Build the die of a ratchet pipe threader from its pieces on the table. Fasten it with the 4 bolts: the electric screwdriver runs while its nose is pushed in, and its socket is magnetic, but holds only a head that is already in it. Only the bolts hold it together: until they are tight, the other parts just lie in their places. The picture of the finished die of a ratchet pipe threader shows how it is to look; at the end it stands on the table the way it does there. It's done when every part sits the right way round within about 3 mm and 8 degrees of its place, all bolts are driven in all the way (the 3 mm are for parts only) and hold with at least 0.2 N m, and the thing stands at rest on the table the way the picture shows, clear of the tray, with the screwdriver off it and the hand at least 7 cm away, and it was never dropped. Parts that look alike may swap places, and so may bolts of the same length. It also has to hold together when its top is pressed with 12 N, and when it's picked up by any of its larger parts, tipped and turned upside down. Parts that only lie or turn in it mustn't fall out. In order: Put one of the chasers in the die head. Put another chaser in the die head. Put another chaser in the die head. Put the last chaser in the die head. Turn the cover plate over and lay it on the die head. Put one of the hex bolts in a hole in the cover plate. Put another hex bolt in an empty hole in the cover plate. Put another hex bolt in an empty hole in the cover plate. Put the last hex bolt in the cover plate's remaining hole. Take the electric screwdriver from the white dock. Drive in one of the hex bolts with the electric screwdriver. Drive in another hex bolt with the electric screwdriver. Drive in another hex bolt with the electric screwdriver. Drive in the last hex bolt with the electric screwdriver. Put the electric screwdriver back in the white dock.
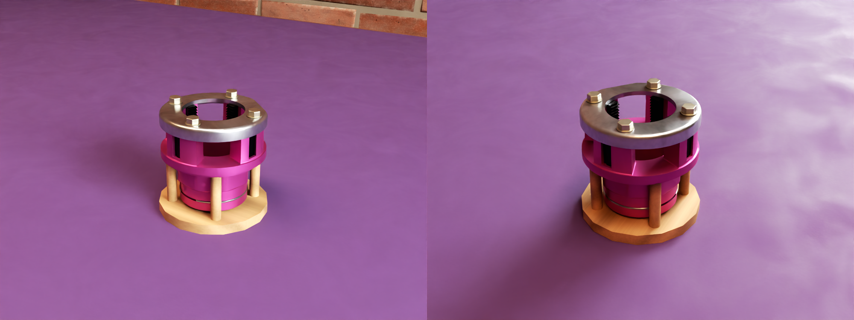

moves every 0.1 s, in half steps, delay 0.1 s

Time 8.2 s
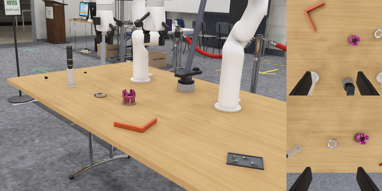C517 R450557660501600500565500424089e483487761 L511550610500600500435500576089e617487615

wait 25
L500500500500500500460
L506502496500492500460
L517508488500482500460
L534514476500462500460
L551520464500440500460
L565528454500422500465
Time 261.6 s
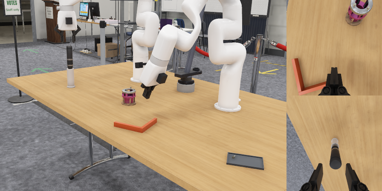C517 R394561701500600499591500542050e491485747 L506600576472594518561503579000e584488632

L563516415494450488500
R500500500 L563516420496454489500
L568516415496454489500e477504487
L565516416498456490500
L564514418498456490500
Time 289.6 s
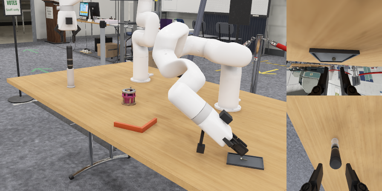C517 R395561701500600499591500542050e491485747 L581616488577562486517500598024e532550600

hold
hold
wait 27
L500500500500500500489
L503502499500502500500
L504506497500504500500
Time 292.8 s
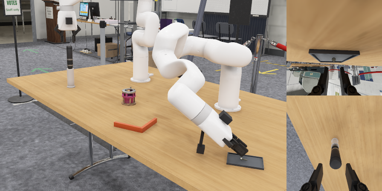C517 R395561701500600499591500542050e491485747 L581616488578562486517500598024e532551600

L504510500500504500500
L500510500
L500510500
L500512500
L502512501
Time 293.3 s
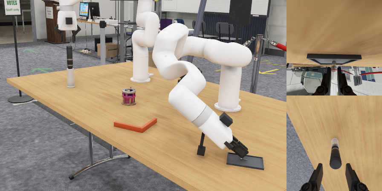C517 R395561701500600499591500542050e491485747 L581618488577562484520500598013e532552601

L500508500
L501506498
L500506500
L500504500
L500502500
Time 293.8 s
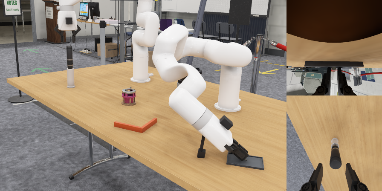C517 R395561701500600499591500542050e491485747 L582620488577562485520500598013e532553600

L501502498
L500504500
L500504500
hold
L500500500
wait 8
L500500500500500500487
hold
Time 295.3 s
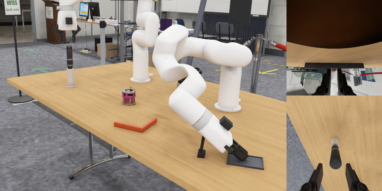C517 R395561701500600499591500542050e491485747 L582621488577562484520500598013e532553600

hold
hold
hold
hold
hold
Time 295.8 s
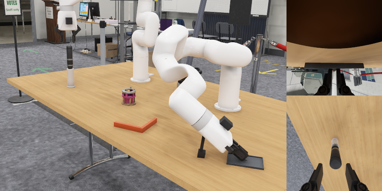C517 R395561701500600499591500542050e491485747 L582621488577562484520500598008e532553600

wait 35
L499496502
L498486504500502500500
L490476511500506504500
L480468524503514508500
L463468540503524512500
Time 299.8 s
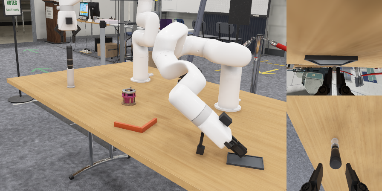C517 R395561701500600499591500542050e491485747 L580617490575563482523500597008e531551602

L447474559505534518500
L437482571508540520500
L437484576513544520500
L435484580515546520500
L433484583515546520500
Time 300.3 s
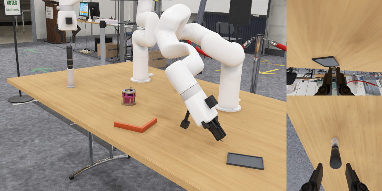C517 R395561701500600499591500542050e491485747 L565611507554576464556500583008e534532626

L427486587517546519500
L431486582519544516500
L431484582522546515500
L436488582523546511500
L435488584524546510500
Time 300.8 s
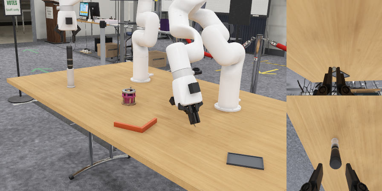C517 R395561701500600499591500542050e491485747 L546607530523589462586500552008e553508643

L432484585525546508500
L433484583526544506500
L429484588526546506500
L429484588525546503500
L429480588527546500500
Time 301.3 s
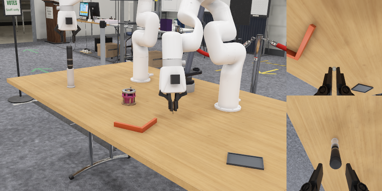C517 R395561701500600499591500542050e491485747 L528603553503597477599499510008e573495646

L430480584528544498500
L433480583527546495500
L437480580525546494500e509488462
L433480583524546492500
L436484582520546490500
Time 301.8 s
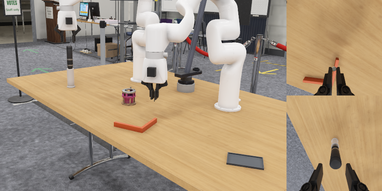C517 R395561701500600499591500542050e491485747 L510598577502600500594498466008e581490638

L436486582518546491500
L437488585513546491500
L438492588511546492500
L437496589509546491500
L441498585506544492500
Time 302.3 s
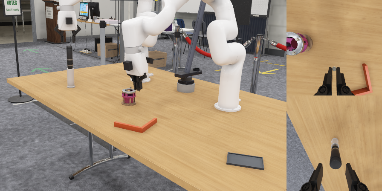C517 R395561701500600499591500542050e491485747 L493595600514599510571497429008e573493637

L440498587506546492500
L443498581504546491500
L443500581504546491500e453540519
L448506575503542490500
L460512560502534492500
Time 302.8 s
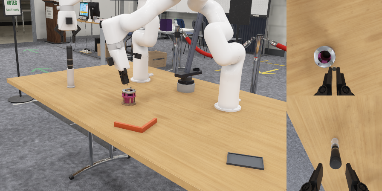C517 R395561701500600499591500542050e491485747 L477595623526596505534496406008e561503645

L476522549503524495500
L488526530501514498500
L499524511500506500500
L501514503
L502506501500500500500
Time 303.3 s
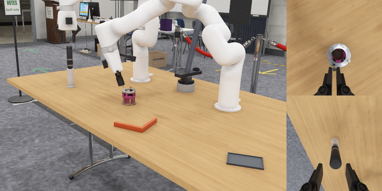C517 R395561701500600499591500542050e491485747 L473601632530595502518496402008e554510649

hold
L500500500
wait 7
L501504498
L499506497502500501500
L499508497
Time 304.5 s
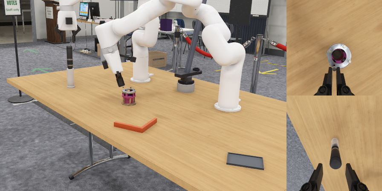C517 R395561701500600499591500542050e491485747 L473601632530595502518496402008e554510649

L501506498
L502506501
L500504500
hold
L498502499
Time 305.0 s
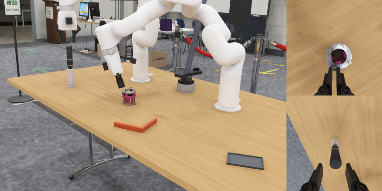C517 R395561701500600499591500542050e491485747 L473603631530595503518497402008e554510649

L498502499
L500504500
hold
L502504501
L500500500
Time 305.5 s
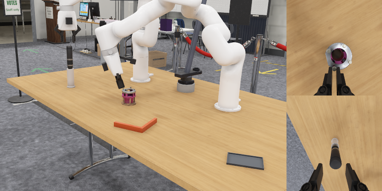C517 R395561701500600499591500542050e491485747 L472603631530595503518497402008e553511649

hold
L500500500
hold
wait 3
L502500501
hold
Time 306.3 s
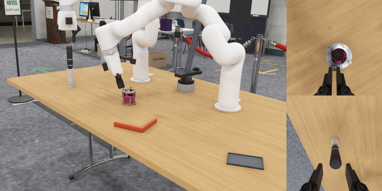C517 R395561701500600499591500542050e491485747 L473603631530595503518497402008e553511649

L504502502
hold
hold
L502500501
hold
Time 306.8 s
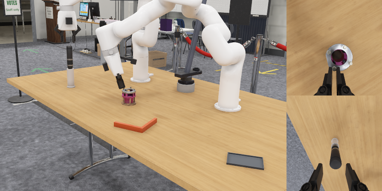C517 R395561701500600499591500542050e491485747 L473604631530595503518497402008e554510649

L502500501499500497500
L500502500499500493500
L498504499502500487500
L498506499504500487500
L498506499504500487500
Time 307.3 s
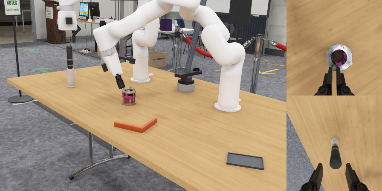C517 R395561701500600499591500542050e491485747 L473604631535594503518496402008e551513649

L496506498503500486500
L496506498503500486500
L496506498503500486500
L496504498503500488500
L498504499502500492500
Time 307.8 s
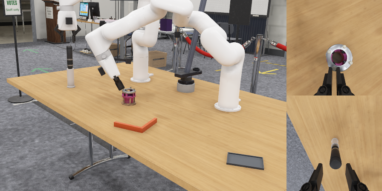C517 R395561701500600499591500542050e491485747 L472605631547588505517497402008e543521645

L498504499
L500506500
L500504500
hold
hold
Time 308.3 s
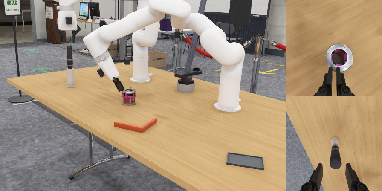C517 R395561701500600499591500542050e491485747 L472606631549587506517497402008e541524644

hold
hold
hold
hold
hold
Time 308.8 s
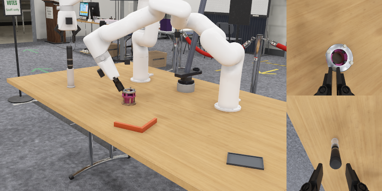C517 R395561701500600499591500542050e491485747 L472607631549587506517497402008e541524644

hold
hold
hold
hold
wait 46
L500500500499500502514
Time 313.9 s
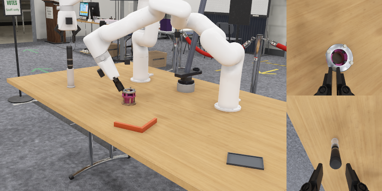C517 R395561701500600499591500542050e491485747 L472606631549587506517497402008e541524644

L500500500499500502506
L500500500500500500500
hold
hold
L500500500
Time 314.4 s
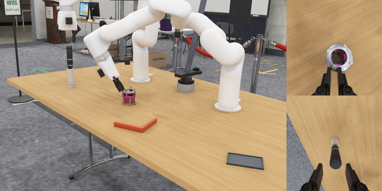C517 R395561701500600499591500542050e491485747 L472607631549587506517497402014e542523645

hold
hold
L498496499
L494486499
L491474496501492498500
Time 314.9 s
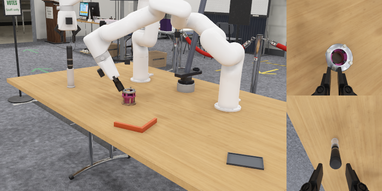C517 R395561701500600499591500542050e491485747 L471605631549587506517497402014e541524644

L495468491502480496500
L506470483503460493540
L520478481508440488540
L531486473511420486540e512466461
L538492472514410485540
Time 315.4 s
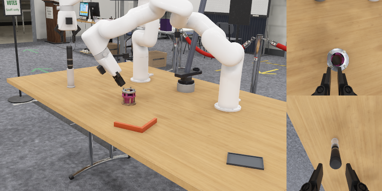C517 R395561701500600499591500542050e491485747 L474599627549583526550498413017e541522639

L540496473518404486540
L539500474520406492540e547438481
L540498468521404494540
L539498466521404497536
L536504471521408499500e575434483
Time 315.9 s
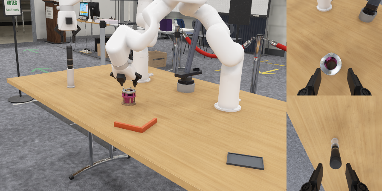C517 R395561701500600499591500542050e491485747 L484598620512571569599500484061e551507632

L526508479516420503500
L516514494512438503500
L508524511507462503500
L501526516504478502500
L496520518
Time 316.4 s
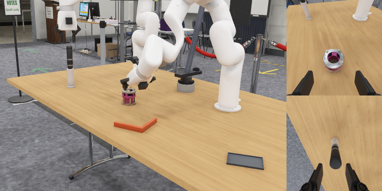C517 R395561701500600499591500542050e491485747 L489602617469562572592499540084e566495630

L494512513
hold
hold
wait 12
R500500500500500500503
R503506499500500500503 L498502504502500501500
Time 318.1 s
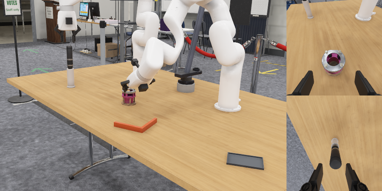C517 R395561701500600499591500542050e491485747 L488604619467562571591500542084e565496631

R504514497500500500503 L496506509505500504500
R504528495500500500496 L491514518508500506500
R504542495 L488520525513500506500
R504552497 L487520527514500507500
R501554498500500500490 L488520525513500506494
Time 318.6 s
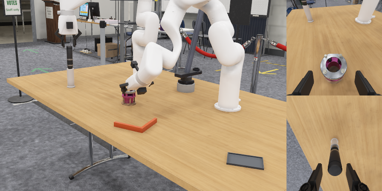C517 R395569700500600499591500542048e490485746 L485608624465554577591500542084e559500632

R502548501 L488516521507498503500
R501540503 L489512519504498502500e491506500
R499526502 L492506516
R499516502 L495502511
hold
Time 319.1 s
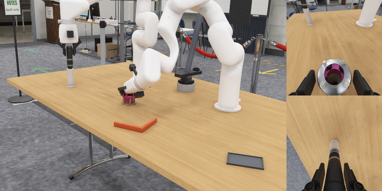C517 R396578701500600499591500542042e488485745 L483611629463550578591500542078e557502633

R500502500 L499500502
R500500500500500500460 L502500501500500500472
R500500500500500500460
R498498499500500500460 L500500500
R500500500500500500461
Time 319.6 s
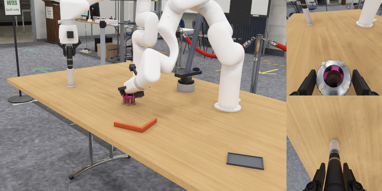C517 R396579701500600499591500542034e488485745 L483611629463551578591500542070e557502633

hold
hold
hold
hold
hold
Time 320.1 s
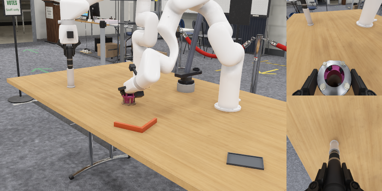C517 R396579701500600499591500542032e488485745 L483611629463551578591501542067e557502633

hold
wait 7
R500496500
R500486500
R500470500
R499446497
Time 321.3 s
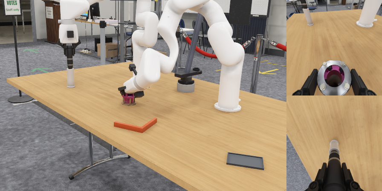C517 R396577701500600499591500542032e488485745 L483611629463551578591501542067e557502633

R501428498
R500418500
R500416500
R501414498
R508420493
